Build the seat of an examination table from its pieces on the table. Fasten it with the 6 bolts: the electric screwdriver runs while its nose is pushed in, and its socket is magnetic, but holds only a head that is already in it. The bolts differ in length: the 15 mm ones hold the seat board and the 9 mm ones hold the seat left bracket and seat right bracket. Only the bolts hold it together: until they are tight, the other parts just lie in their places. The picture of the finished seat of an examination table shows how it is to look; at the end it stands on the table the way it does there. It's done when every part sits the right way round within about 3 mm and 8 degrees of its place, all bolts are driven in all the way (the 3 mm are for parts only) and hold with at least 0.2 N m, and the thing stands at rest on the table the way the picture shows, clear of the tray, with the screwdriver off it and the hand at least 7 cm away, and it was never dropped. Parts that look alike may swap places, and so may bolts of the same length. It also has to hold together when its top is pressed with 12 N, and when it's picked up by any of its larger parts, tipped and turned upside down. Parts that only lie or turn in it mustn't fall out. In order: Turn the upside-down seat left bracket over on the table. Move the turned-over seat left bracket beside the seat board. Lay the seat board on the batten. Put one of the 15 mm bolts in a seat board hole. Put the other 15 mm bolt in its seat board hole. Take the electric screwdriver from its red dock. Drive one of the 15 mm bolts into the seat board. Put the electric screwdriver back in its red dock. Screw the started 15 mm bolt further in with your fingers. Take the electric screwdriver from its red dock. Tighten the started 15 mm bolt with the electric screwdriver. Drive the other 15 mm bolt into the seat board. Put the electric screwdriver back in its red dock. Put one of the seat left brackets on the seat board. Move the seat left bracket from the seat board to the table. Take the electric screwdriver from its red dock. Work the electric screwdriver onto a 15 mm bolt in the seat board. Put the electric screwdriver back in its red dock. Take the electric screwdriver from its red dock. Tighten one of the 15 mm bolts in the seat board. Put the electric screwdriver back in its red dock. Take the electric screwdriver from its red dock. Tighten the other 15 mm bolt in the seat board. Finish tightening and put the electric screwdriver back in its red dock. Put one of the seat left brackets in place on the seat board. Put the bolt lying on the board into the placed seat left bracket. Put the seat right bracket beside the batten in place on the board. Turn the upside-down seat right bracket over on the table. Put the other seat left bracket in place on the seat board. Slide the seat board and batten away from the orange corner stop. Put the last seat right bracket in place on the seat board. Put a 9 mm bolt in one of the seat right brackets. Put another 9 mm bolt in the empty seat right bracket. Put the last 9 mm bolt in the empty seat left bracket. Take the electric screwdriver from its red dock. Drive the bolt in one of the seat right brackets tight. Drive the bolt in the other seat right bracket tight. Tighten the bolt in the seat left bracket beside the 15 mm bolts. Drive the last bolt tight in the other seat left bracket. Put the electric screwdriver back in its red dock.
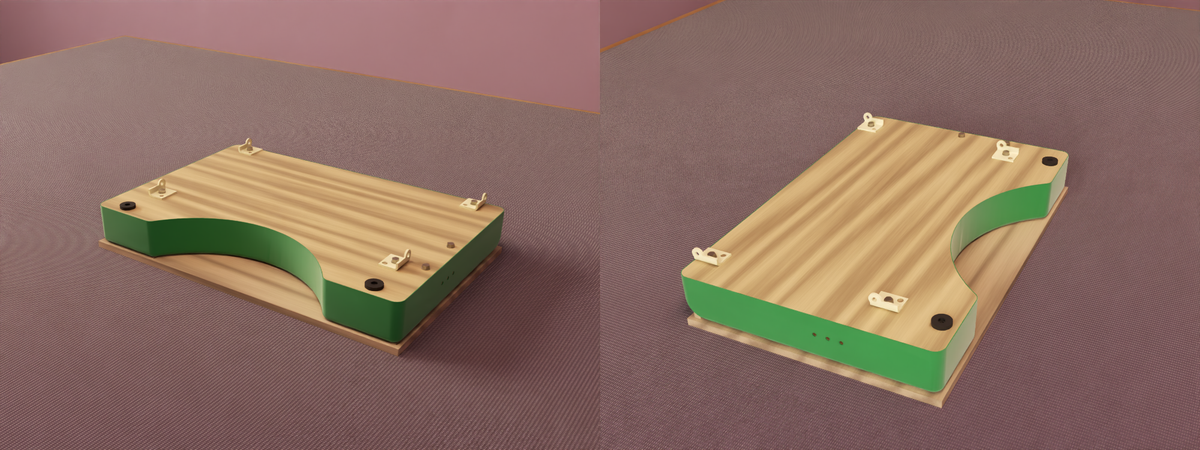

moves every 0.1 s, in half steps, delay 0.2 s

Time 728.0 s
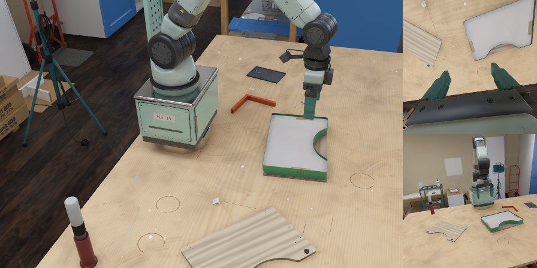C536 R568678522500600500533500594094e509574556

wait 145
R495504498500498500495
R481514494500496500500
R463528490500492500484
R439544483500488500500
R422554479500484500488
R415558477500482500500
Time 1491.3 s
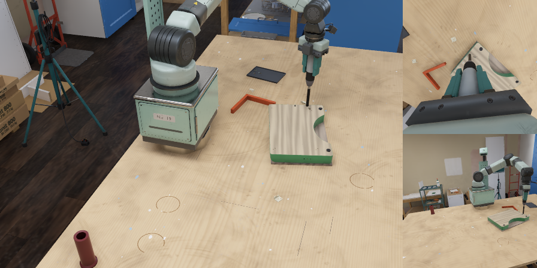C536 R587702617500600500570500429032e517616648

hold
hold
hold
hold
hold
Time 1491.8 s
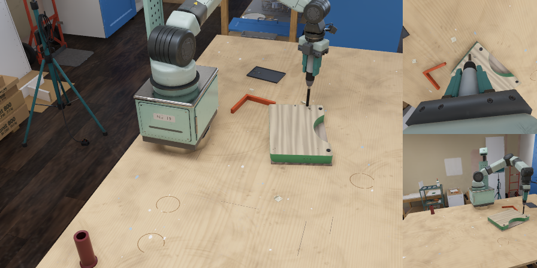C536 R587702617500600500570500429032e517616648

hold
hold
hold
hold
hold
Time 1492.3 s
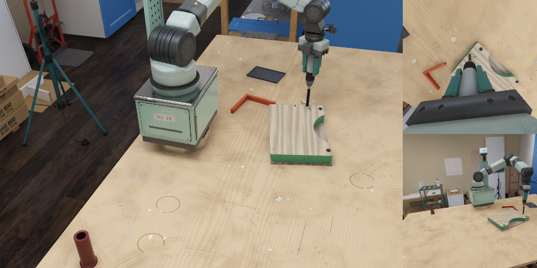C536 R587702617500600500570500429032e517616648

hold
hold
hold
hold
hold
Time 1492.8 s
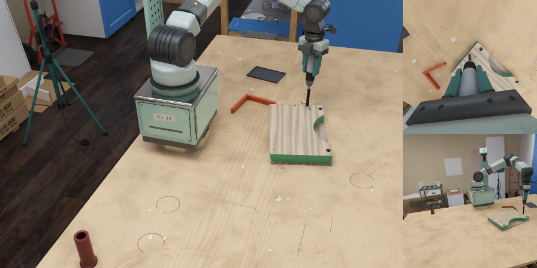C536 R587702617500600500570500429032e517616648

hold
hold
hold
hold
hold
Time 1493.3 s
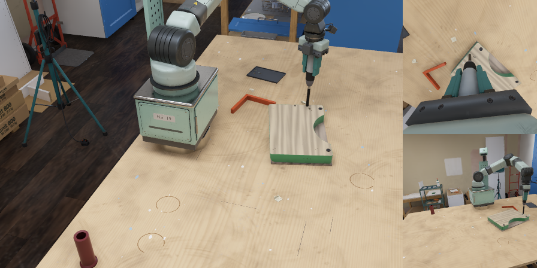C536 R587702617500600500570500429032e517616648

hold
hold
hold
hold
hold
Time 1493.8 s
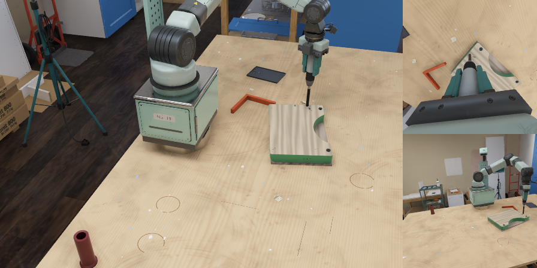C536 R587702617500600500570500429032e517616648

hold
hold
hold
hold
R500496500
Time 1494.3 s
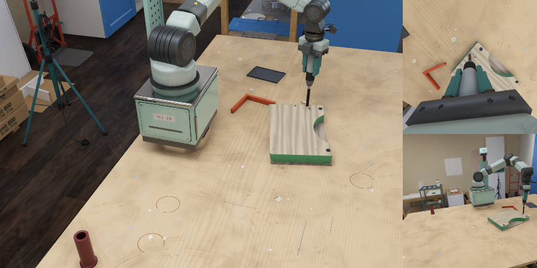C536 R587702617500600500570500429032e517616648

R499494498
R499488498
R501482497
R500480500
R500482500
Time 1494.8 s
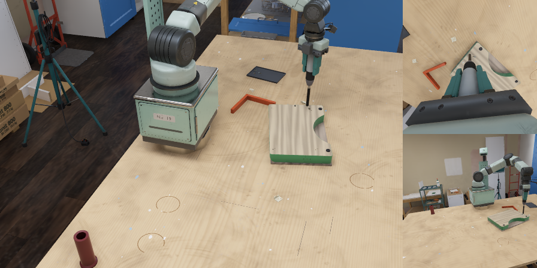C536 R587700616500600500570500429032e516615648

R500488500
hold
hold
hold
hold
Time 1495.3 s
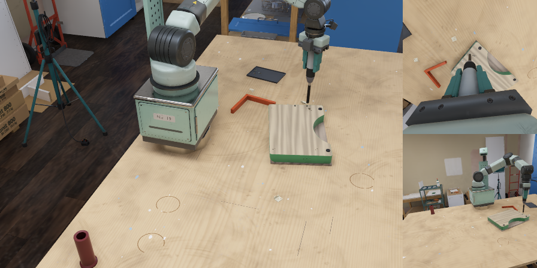C536 R587698616500600500570499429032e516614647

hold
hold
hold
hold
hold
